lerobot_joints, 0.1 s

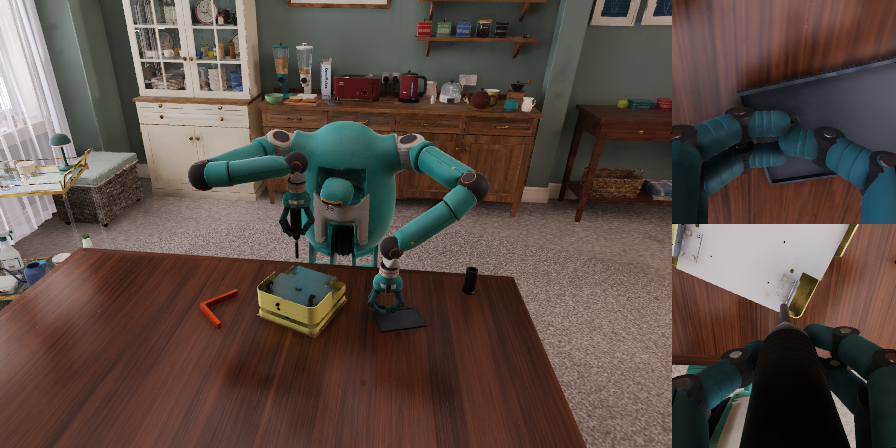R joints 79 56 -55 137 -85 100 3, 279 -133 234, -1 -2 -100, 8 -100 2, 21, tips 0 -19 146, 12 22 146, -12 17 146. L joints 86 53 -103 106 79 -55 -15, 408 165 24, 3 -4 -100, -1 100 -4, 0, tips 0 6 128, 12 -4 129, -12 -5 130. Torso joints 486. Base. Camera 1551 108 922, -89 -8 -46, -9 100 1
{"right_j1.pos": 78.5, "right_j2.pos": 55.7, "right_j3.pos": -55.3, "right_j4.pos": 137.4, "right_j5.pos": -84.6, "right_j6.pos": 100.4, "right_j7.pos": 2.9, "right_grip.pos": 17, "right_thumb_x.pos": 0.0, "right_thumb_y.pos": -19.3, "right_thumb_z.pos": 145.5, "right_index_x.pos": 11.5, "right_index_y.pos": 21.7, "right_index_z.pos": 146.2, "right_middle_x.pos": -11.5, "right_middle_y.pos": 16.7, "right_middle_z.pos": 146.5, "left_j1.pos": 85.5, "left_j2.pos": 52.8, "left_j3.pos": -103.3, "left_j4.pos": 105.9, "left_j5.pos": 78.9, "left_j6.pos": -54.6, "left_j7.pos": -15.3, "left_grip.pos": 0, "left_thumb_x.pos": 0.0, "left_thumb_y.pos": 5.6, "left_thumb_z.pos": 128.0, "left_index_x.pos": 11.5, "left_index_y.pos": -4.5, "left_index_z.pos": 129.4, "left_middle_x.pos": -11.5, "left_middle_y.pos": -4.6, "left_middle_z.pos": 129.5, "t1.pos": 485.9, "forward.pos": 0.0, "left.pos": 0.0, "turn_left.pos": 0.0}

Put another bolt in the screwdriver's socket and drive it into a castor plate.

{"right_j1.pos": 78.6, "right_j2.pos": 55.7, "right_j3.pos": -55.3, "right_j4.pos": 137.4, "right_j5.pos": -84.5, "right_j6.pos": 100.5, "right_j7.pos": 2.9, "right_grip.pos": 5, "right_thumb_x.pos": 0.0, "right_thumb_y.pos": 10.7, "right_thumb_z.pos": 129.6, "right_index_x.pos": 11.5, "right_index_y.pos": -7.7, "right_index_z.pos": 131.4, "right_middle_x.pos": -11.5, "right_middle_y.pos": -3.3, "right_middle_z.pos": 137.5, "left_j1.pos": 86.3, "left_j2.pos": 53.5, "left_j3.pos": -102.8, "left_j4.pos": 106.7, "left_j5.pos": 79.7, "left_j6.pos": -55.4, "left_j7.pos": -15.6, "left_grip.pos": 0, "left_thumb_x.pos": 0.0, "left_thumb_y.pos": 5.2, "left_thumb_z.pos": 128.1, "left_index_x.pos": 11.5, "left_index_y.pos": -4.4, "left_index_z.pos": 129.5, "left_middle_x.pos": -11.5, "left_middle_y.pos": -4.5, "left_middle_z.pos": 129.6, "t1.pos": 486.0, "forward.pos": -0.1, "left.pos": 0.1, "turn_left.pos": 0.0}
